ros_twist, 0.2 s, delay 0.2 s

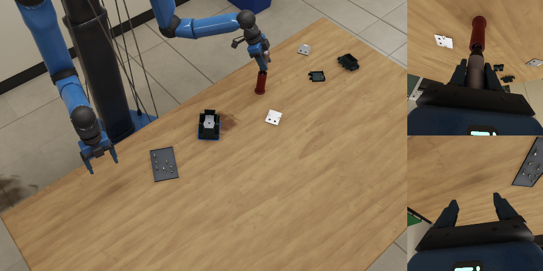R 444 -290 157, 20 -4 -98, 17 98 0, 80. L 460 493 171, 40 23 -89, -50 87 0, 39. Base. Camera 1246 -477 1359, -45 37 -81, 63 77 -1

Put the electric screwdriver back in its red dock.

right_twist: {linear: {x: 0.000, y: 0.000, z: 0.000}, angular: {x: 0.00, y: 0.00, z: 0.00}}
right_gripper: {position: 0.080}
left_twist: {linear: {x: 0.002, y: 0.004, z: -0.024}, angular: {x: 0.00, y: 0.00, z: 0.00}}
left_gripper: {position: 0.001}
cmd_vel: {linear: {x: 0.000, y: 0.000}, angular: {z: 0.00}}
